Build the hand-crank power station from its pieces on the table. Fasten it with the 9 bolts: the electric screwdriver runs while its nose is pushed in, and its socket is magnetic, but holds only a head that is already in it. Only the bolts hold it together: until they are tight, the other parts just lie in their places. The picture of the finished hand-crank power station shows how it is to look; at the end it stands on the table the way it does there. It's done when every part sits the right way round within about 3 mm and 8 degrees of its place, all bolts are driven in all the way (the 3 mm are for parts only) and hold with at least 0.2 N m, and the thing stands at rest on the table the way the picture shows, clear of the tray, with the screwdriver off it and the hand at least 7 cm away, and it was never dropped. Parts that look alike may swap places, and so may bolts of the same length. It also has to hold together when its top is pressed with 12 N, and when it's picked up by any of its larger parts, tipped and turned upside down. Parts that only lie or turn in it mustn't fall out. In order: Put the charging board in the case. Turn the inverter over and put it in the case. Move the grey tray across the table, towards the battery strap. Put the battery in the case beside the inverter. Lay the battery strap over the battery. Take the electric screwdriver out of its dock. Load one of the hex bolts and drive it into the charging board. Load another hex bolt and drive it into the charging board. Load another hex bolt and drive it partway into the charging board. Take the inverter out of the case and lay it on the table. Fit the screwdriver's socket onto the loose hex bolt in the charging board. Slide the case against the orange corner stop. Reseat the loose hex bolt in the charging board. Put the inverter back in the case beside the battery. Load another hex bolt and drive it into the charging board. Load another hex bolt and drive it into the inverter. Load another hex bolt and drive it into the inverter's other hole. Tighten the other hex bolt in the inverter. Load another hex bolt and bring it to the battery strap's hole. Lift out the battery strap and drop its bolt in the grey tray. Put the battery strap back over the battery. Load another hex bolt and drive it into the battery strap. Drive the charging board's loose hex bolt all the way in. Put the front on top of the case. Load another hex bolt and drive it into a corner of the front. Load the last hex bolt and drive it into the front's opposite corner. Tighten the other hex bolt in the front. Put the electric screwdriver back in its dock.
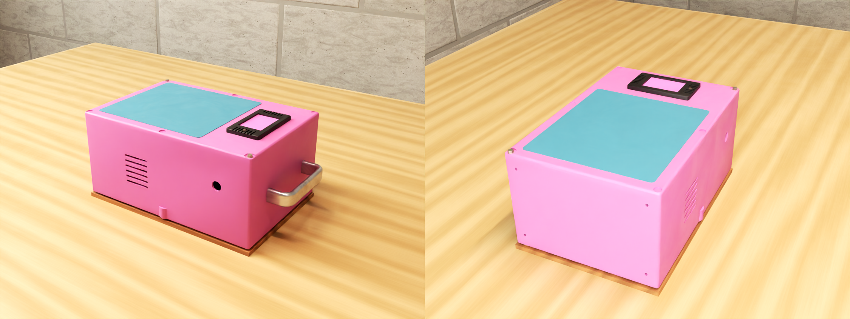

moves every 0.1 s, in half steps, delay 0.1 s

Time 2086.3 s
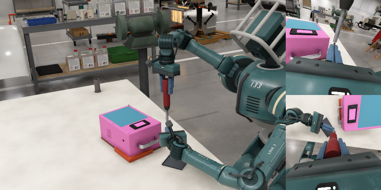C522 R519629575497600498432500573034e542587648 L519671576486508599599500514002e581669471

R500510500
R502510498
R502510500
R500512500
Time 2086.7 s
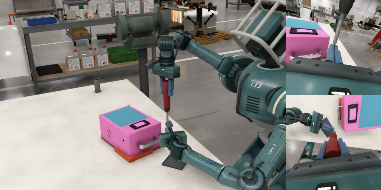C522 R519631575497600498432500573034e542588648 L519672576486509599599499514002e582669471

R500514500e502500502
R500514500
hold
hold
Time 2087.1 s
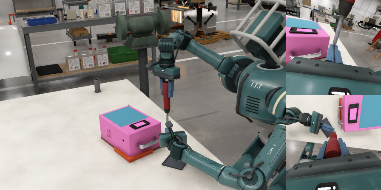C522 R519632575497600498432500573034e542588648 L519672576486509599599499514002e581669471

hold
hold
hold
R500502500
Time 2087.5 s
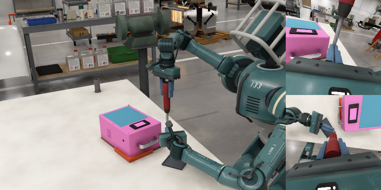C522 R519632576497600498432500573034e542588649 L519672576486509599599500514002e581669471

R500498500
R502496500
R502498500
L500498500
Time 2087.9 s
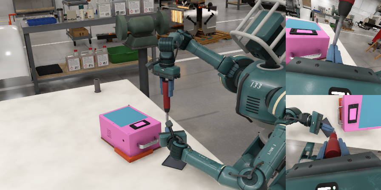C522 R519631576497600498432500573034e542588648 L519671576486509599599500514001e581669471

hold
hold
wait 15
L500500500500500500514
L500498500500500500508
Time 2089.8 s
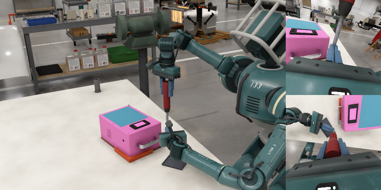C522 R519631576497600498432500573034e542588648 L519671576486509599599500514001e581669471

L500498502
hold
hold
hold
hold
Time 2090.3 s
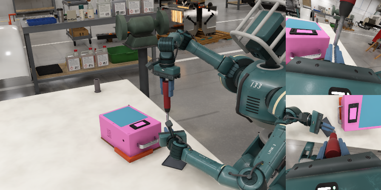C522 R519631576498600498432500573034e542588648 L518671576486509599599500514008e581669471

R498494500 L500498498
R498488500 L502498494
R500480500 L502500492
R502474500 L502502492
R500476500 L500500494
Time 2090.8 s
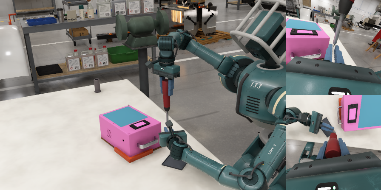C522 R519629576497600498432500573034e542587648 L519671575486509599599500514009e582669471

R500484500 L502500496
R500492500
hold
hold
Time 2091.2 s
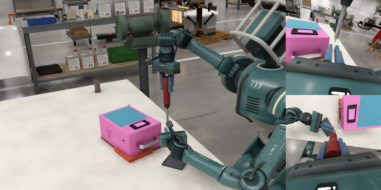C522 R519626576497600498432500573034e543586648 L519671575486509599599500514009e582669470

L500500498
hold
L500500500
hold
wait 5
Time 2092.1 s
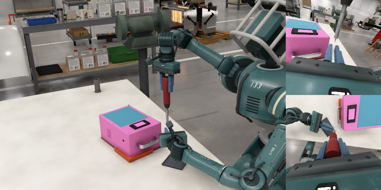C522 R519626576497600498432500573034e543586648 L519671574486509599599500514009e582669470

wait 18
R496496500 L500498496498500500500
R486496497 L505496484494500500500
R470498493 L509492468488500500500
R450498490 L514488444478500497500
R430496487 L519482425470500495500
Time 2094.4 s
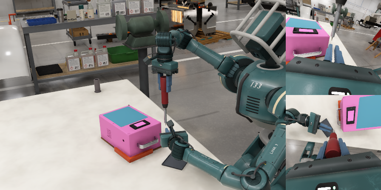C522 R516626575497600498432500573034e542586646 L520670571486513598599500514009e583666466

R415496485 L523476411464500495500
R407496483500500500500 L526474403462500495500e527404431
R407496485e485506431 L526476399460502495500
R408496487 L526476397460502495500
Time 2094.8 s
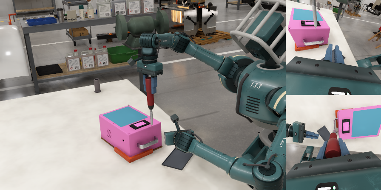C522 R499625572498600498432500573034e538589636 L525666554486537592599500515009e587648452

R415498485 L526476399460502495500
R428504485 L528478401460500495500
R448510490 L526474397460500495500
R470512495 L528472397460502495500
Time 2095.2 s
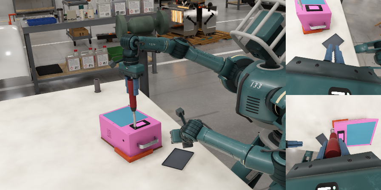C522 R481626569499600497432501573034e535591619 L530661532488562578599500515009e595633443

R488510498 L526472397460502495500
R498508500 L526472395460502495500
L526470393460502495500e526460489
Re500498500 L526470395460500495500
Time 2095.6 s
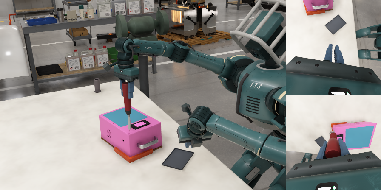C522 R477628568498600498432500573034e535594615 L536655510491582557599501515009e603625439

L526470397460500495500e520468495
L526470395460502493500
L524464395460502495500
L524470399460502495500
